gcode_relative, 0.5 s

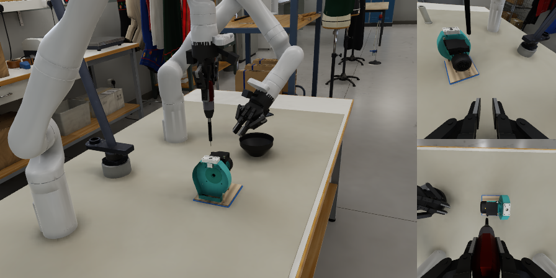R 373 24 319, -1 1 -100, 3 -100 -1, 30. L 405 200 139, -41 -60 -68, -88 44 14, 20. Camera 821 -890 605, -41 82 -39, 90 42 -6

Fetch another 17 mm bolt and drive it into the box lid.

T1 G91 G1 X-0.4 Y-0.4 Z-7.4 A0.0 B0.0 C0.0 S0.1
T2 G91 G1 X60.4 Y55.6 Z-17.5 A28.8 B-10.6 C-0.1 S20.0
